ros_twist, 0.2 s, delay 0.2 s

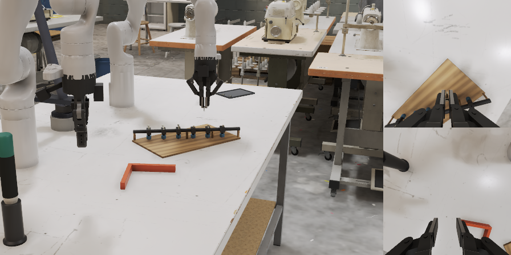R 349 -481 931, 0 -1 -100, -45 89 -1, 34. L 455 151 863, 6 -18 -98, 99 15 3, 6. Camera 946 -1486 1326, -30 90 -31, 95 32 1

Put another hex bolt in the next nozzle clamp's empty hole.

right_twist: {linear: {x: 0.000, y: 0.000, z: 0.000}, angular: {x: 0.00, y: 0.00, z: 0.00}}
right_gripper: {position: 0.034}
left_twist: {linear: {x: -0.015, y: -0.158, z: -0.017}, angular: {x: -0.31, y: -0.01, z: -0.14}}
left_gripper: {position: 0.005}
